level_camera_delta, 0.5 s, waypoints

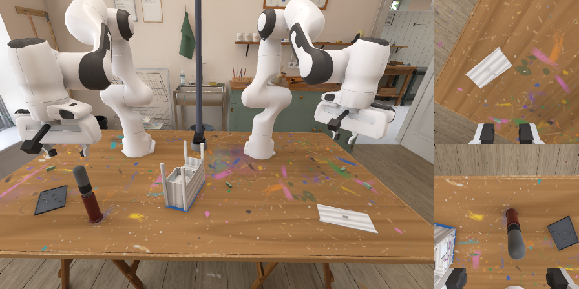R -420 288 504, 0 100 0, -100 0 1, 80. L 409 273 592, 0 100 0, -59 0 80, 24. Camera 591, 1 45 89, 100 -1 0

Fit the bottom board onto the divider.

R500500500 L552640479510558476500
